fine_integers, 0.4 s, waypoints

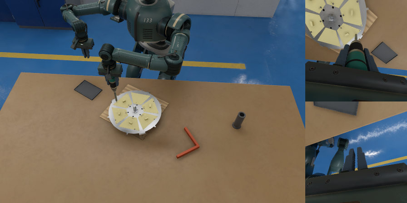R 346 -239 141, 1 0 -100, 42 -91 0, 8. L 468 77 206, 0 0 -100, 42 -91 0, 36. Base. Camera 1065 728 1173, -50 -34 -80, -56 83 0
34585,-23876,14126,-30660,-6796,-161,771,46771,7693,20606,-30636,-6767,-20,3572,0,0,0

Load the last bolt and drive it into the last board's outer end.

34569,-23884,14140,-30663,-6798,-167,886,46797,7697,20223,-30637,-6765,-25,2236,4,9,4
